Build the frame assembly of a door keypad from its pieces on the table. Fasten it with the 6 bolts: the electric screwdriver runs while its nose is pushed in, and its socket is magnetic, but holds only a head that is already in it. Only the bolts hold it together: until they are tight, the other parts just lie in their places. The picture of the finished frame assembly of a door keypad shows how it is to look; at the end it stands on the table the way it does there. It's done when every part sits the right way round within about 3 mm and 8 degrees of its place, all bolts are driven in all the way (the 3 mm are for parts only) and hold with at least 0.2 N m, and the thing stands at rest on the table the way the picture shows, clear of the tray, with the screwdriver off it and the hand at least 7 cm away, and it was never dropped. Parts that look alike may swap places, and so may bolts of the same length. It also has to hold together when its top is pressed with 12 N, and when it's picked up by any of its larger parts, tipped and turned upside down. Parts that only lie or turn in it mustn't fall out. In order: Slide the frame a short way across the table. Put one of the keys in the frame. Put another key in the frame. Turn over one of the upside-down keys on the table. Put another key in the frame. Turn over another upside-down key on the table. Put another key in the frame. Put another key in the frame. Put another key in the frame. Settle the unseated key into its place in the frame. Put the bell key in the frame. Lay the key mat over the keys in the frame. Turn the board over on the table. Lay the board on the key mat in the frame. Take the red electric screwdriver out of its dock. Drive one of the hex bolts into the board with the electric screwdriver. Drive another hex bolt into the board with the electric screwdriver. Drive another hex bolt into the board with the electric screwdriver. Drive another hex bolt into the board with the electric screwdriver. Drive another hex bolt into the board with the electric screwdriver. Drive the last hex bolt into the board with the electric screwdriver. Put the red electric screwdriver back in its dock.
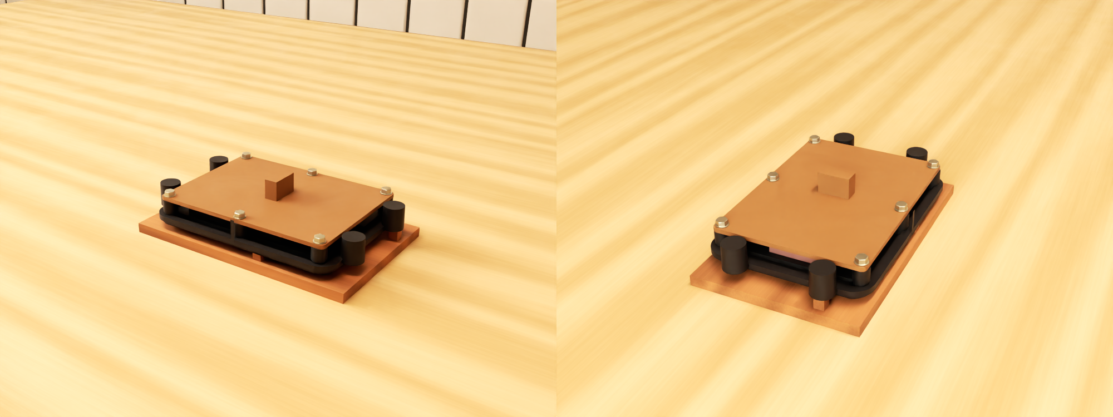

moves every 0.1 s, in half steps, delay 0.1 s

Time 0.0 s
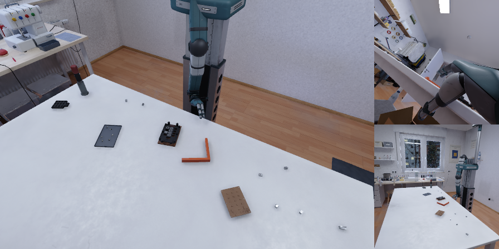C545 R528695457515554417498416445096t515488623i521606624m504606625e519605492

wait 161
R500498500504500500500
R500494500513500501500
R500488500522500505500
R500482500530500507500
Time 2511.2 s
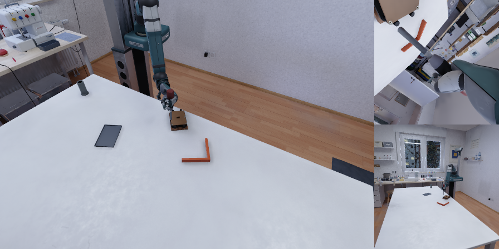C545 R478647426465500406593494465000t535565602i520540565m505540564e458566524

hold
hold
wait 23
Ri502509494
hold
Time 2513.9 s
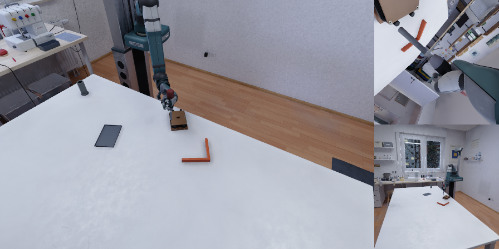C545 R478647426465500406593494465000t535565602i520540565m505540564e458566524

hold
hold
hold
hold
hold
Ri501509494
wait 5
Ri500509494
hold
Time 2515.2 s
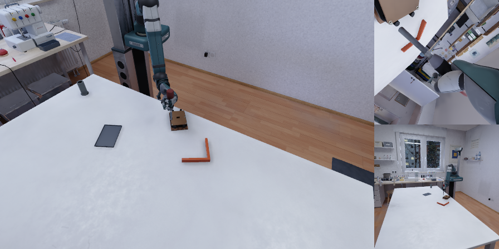C545 R478647426465500406593494465000t535565602i521540565m506540563e458566524

hold
hold
hold
R501498504
R504486524502498499500i502509494
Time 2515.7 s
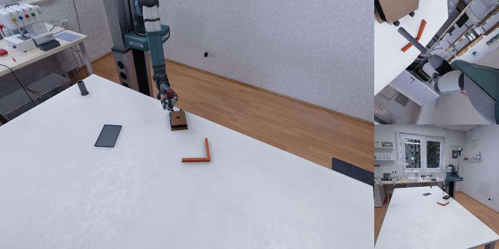C545 R478647426465500406593494465000t535565602i520540565m505540564e458566524

R509474545502496499500
R514476569500494500500
R514490588500494500500m500506495
R511498593500492500500
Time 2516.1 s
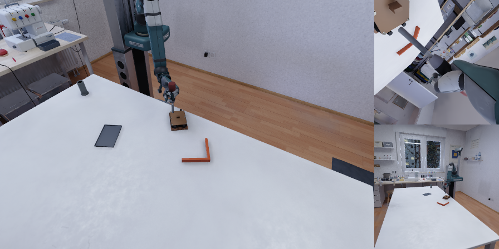C545 R481643438468500405595494468000t535565602i520540565m505540563e459560528

R511500593500492500500
R509500588500492500500
R507500580500494500500
R503502564500494500500
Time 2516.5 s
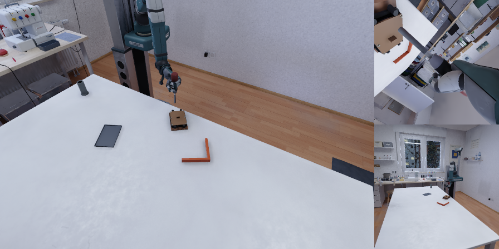C545 R484643458474500403596494474000t535565602i520540565m505540563e462554532

R504500547
R501500527500498500500
hold
hold
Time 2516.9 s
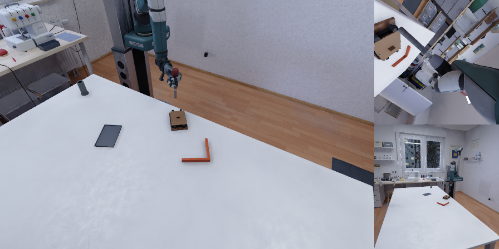C545 R484644467477500403597495477000t535565602i520540565m505540563e464553534

hold
R500498500
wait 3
Rm500506496
hold
hold
Ri501509493
hold
hold
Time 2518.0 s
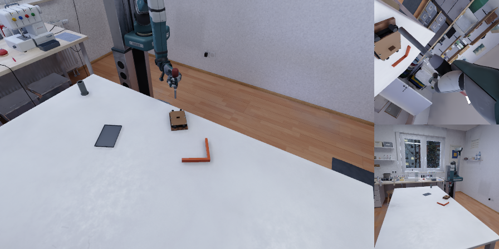C545 R484644467477500403597495477000t535565602i520540564m505540564e464553534

hold
hold
hold
hold
Ri501509494
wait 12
Rm501506495
hold
hold
hold
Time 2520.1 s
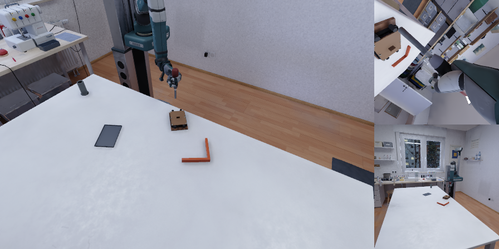C545 R484644467477500403597495477000t535565602i520540564m506540563e464553534

hold
hold
hold
Rm500506496
Ri502509494
hold
hold
hold
Ri501509494
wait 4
Rm499506496
hold
hold
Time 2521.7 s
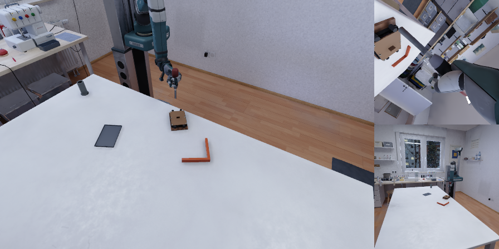C545 R484644467477500403597495477000t535565602i521540565m505540564e464553534

Ri501509494
hold
hold
Rm501506495
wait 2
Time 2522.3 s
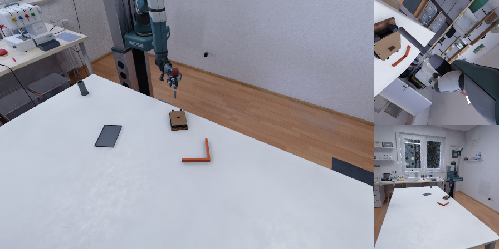C545 R484644467477500403597495477000t535565602i520540565m505540564e464553534

hold
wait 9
Ri500509493
Rm500506495
hold
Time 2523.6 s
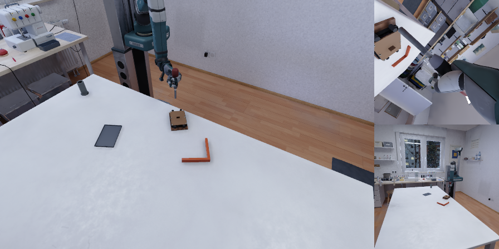C545 R484644467477500403597495477000t535565602i520540564m506540564e464553534

hold
Ri502509494
hold
hold
hold
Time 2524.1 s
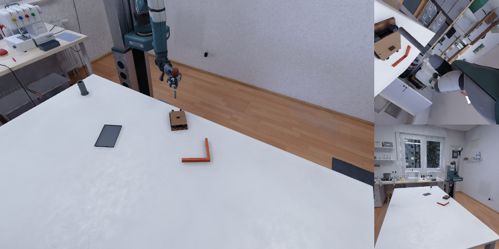C545 R484644467477500403597495477000t535565602i520540564m505540563e464553534

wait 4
Rm500506496
hold
hold
hold
R487498498502502499500
R465496495502508499500
R442492493499512498500
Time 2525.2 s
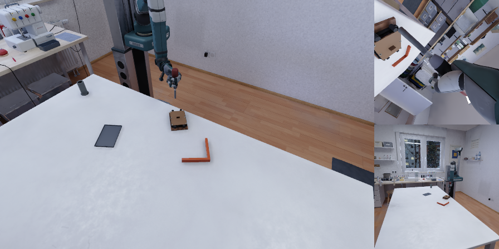C545 R483644466476500403597495476000t535565602i520540564m505540564e464553534

R427488491499516498500
R417486493502518499500
R409486494502520499500
R406488497500520500500
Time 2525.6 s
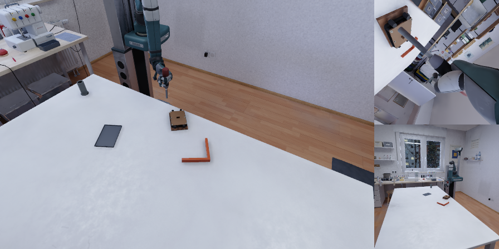C545 R469641465466500406594494466000t535565602i520540564m505540564e456551533

R404490499500520500500
R406488503502520499500
R406488509502520499500
R405488512500520500500
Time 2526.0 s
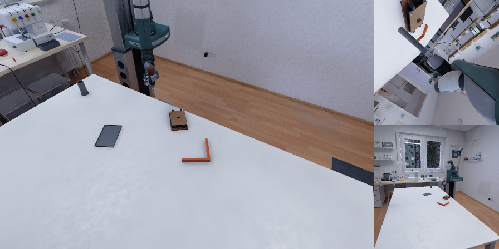C545 R448639465452500412588494453000t535565602i520540564m505540564e446548533

R405488514500522500500
R407486518500522500500
R409486523500520500500
R411486525499520498500i501509495
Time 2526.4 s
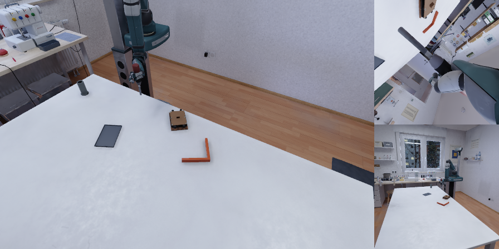C545 R428637469440500420580494440000t535565602i520540564m505540564e437546534

R410486527499522498500
R415486530502520499500
R422486531502520499500
R434490529500516500500m501506495
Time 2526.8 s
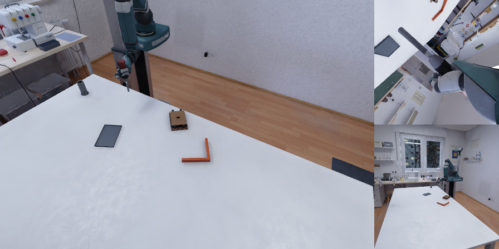C545 R410634475429500430570494429000t535565602i520540565m505540564e428543538

R448492522500512500500
R467494514500508500500
Ri502509494
hold
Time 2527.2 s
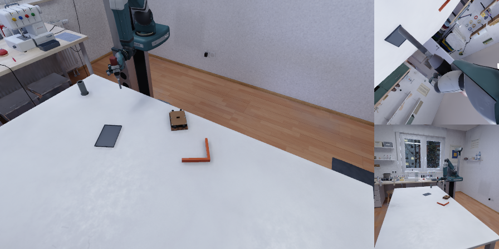C545 R399632480422499437563494423000t535565602i520540565m506540564e422541540

hold
Rm500506495
R498498501501500497500
Ri501509494
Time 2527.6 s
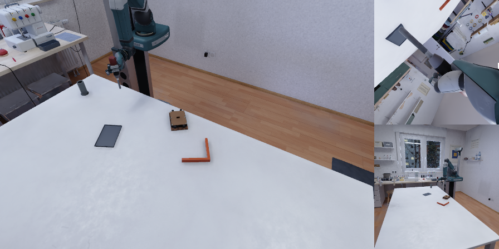C545 R398632480422499437563494422000t535565602i521540565m506540564e422541540

hold
hold
Ri500509494m499506496 B500500498
R492500503499502498500 B500500487
R475500507499506498500 B500500470
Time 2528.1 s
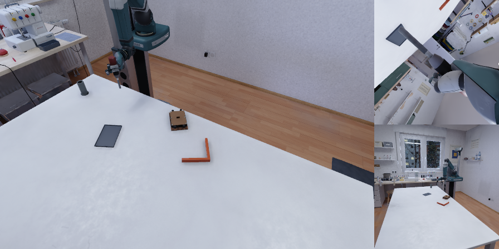C545 R398632480422500438562494422000t535565602i521540565m506540564e422541541

R457498509500510500500m500506495 B500500457
R457498511500510500500 B500500457
Ri502509493 B500500468
R513500498502498499500 B499500485
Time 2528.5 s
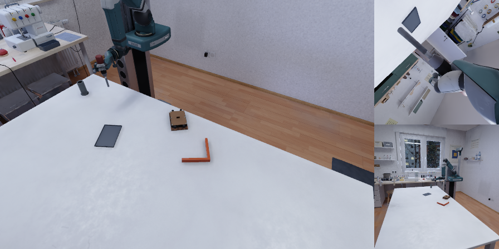C545 R377632486413499452548494413000t535565602i520540565m505540564e412541542

R533498490502492499500 B490500491
R527498491 B475500486
R498498501i501509494m501506495 B460501476
R481498508499504498500 B450501469
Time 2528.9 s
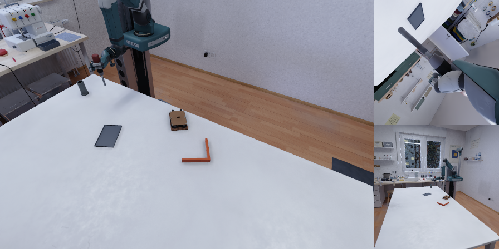C545 R372632489412499453547495412000t535565602i520540564m505540564e406541546

R479500507499504498500 B447501467
R487500506 B449501467
B457501471
R508498497 B469501480
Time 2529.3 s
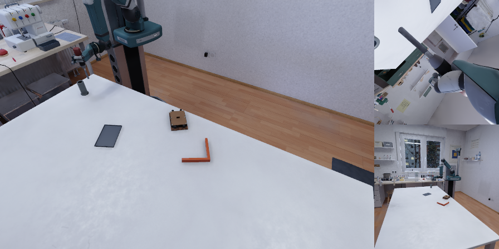C545 R340632511407500464536494407000t535565602i520540564m506540563e382541562

R520498491502496499500 B485500491
R536500481502492499500 B490500506
R545500477500490500500m500506496 B481500522
R549498479499486498500 B465499539
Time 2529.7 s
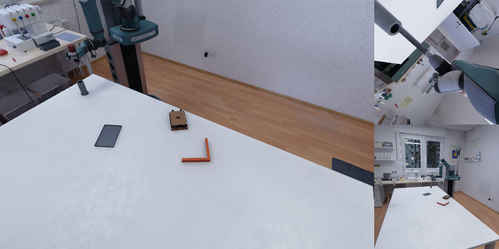C545 R334632517407500464536494407000t535565602i520540564m506540563e375541568

R552498484499486498500 B452498553
R552498486500486500500 B447497558
R540500489500490500500 B448497558
B454498550
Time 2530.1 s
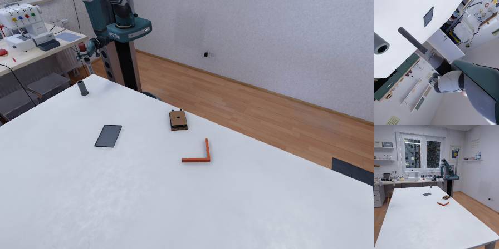C545 R348632519418499443557494418000t535565602i520540564m506540563e376541576

R493500499501502497500 B465499537
R472500501502508499500 B480499521
R456500502500512500500
R452500503500512500500
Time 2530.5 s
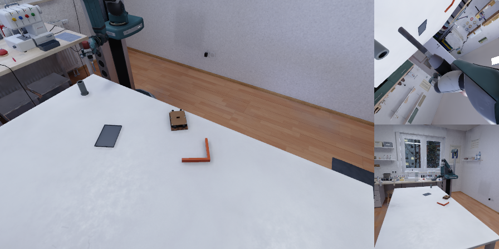C545 R348632524425500434566494425000t535565602i520540564m506540563e370541584

R462498506502510499500
R475498507
hold
hold
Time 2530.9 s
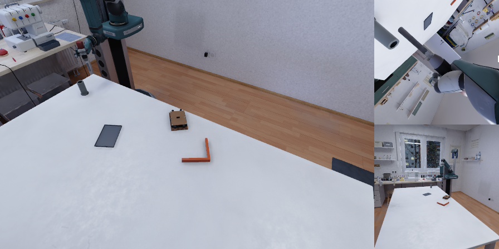C545 R340632525421500439561494421000t535565602i520540564m506540563e366541585

R500498500499500498500
hold
hold
hold
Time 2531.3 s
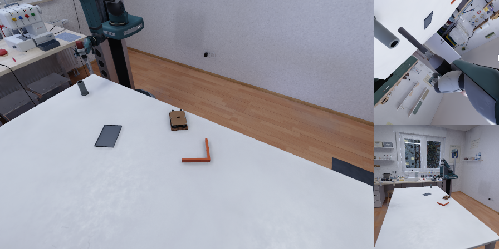C545 R340632525420500439560493421000t535565602i520540564m506540563e366541585

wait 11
Rm499506496
hold
hold
Rm500506496
hold
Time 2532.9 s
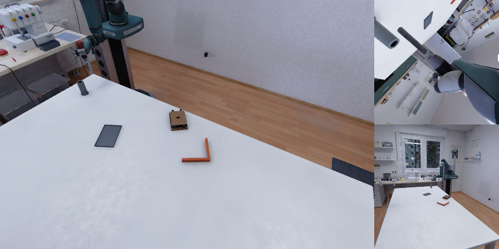C545 R340632525420500439560493421000t535565602i520540564m505540564e366541585

Rm501506496
hold
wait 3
Ri502509494
Rm500506495
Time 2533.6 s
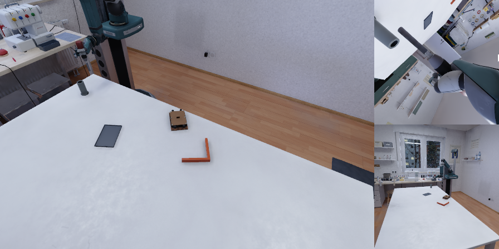C545 R340632525420500439560493421000t535565602i520540565m505540564e366541585

hold
hold
hold
Ri501509494
hold
hold
hold
hold
Ri501509494
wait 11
Ri500509494
hold
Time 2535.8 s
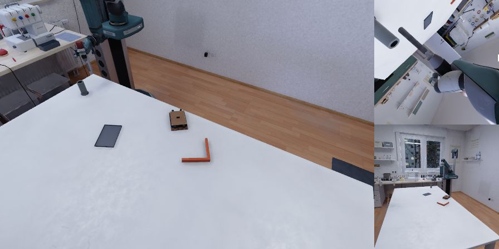C545 R340632525420500439560493421000t535565602i520540565m505540563e366541585

hold
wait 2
Ri502509494
hold
Rm501506496
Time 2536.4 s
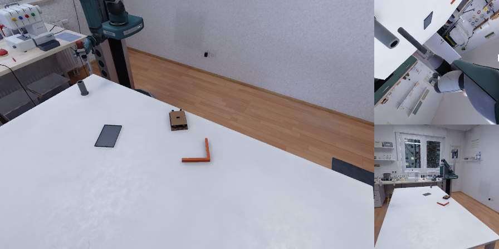C545 R340632525420500439560493421000t535565602i520540564m505540564e366541585

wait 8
Rm500506495
hold
hold
hold
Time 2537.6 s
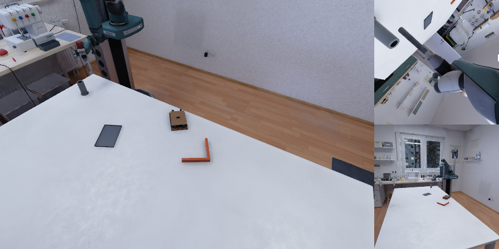C545 R340632525420500439560493421000t535565602i520540565m506540563e366541585

hold
Rm499506496
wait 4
Rm501506495
hold
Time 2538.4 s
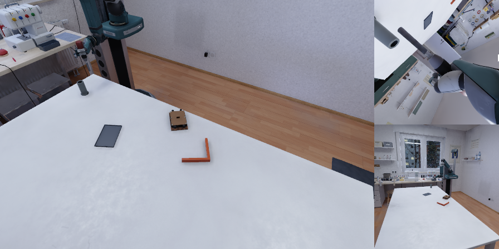C545 R340632525420500439560493421000t535565602i520540565m505540564e366541585

hold
R497498493
R486500473
R476500453502502499500
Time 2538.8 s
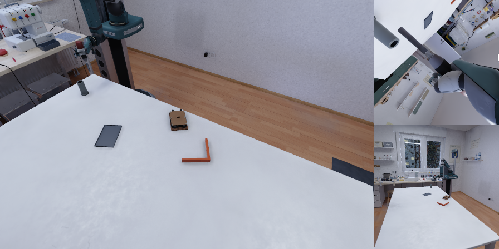C545 R340632524420500439560493421000t535565602i520540565m506540564e366541585

R468500439502504499500
R464500434
R468502439
R475506452501502497500
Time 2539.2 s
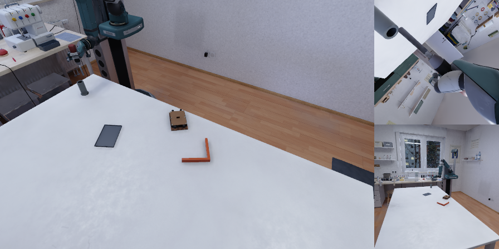C545 R333632512419499441559494419000t535565602i520540565m506540564e364543584

R487516471
R496522489502500499500
R501514497
hold
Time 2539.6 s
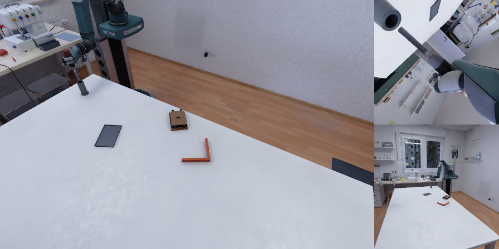C545 R329635505418500442558494419000t535565602i520540565m506540564e362547580

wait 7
Rm500506496
hold
hold
hold
